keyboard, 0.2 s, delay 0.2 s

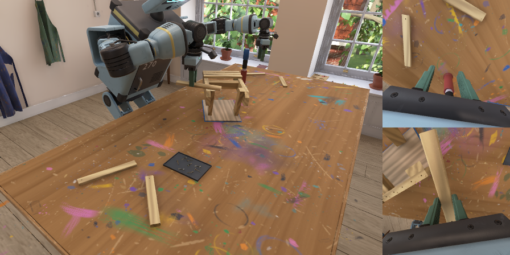R 13 355 999, -1 100 8, -26 8 -96, 27. L 460 397 1600, 0 100 0, 4 0 -100, 52. Base. Camera 563, 1 50 86, 100 -2 0

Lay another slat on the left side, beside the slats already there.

R> d28 r1 w35 i1 q3 x27 L> a10 f15 w40
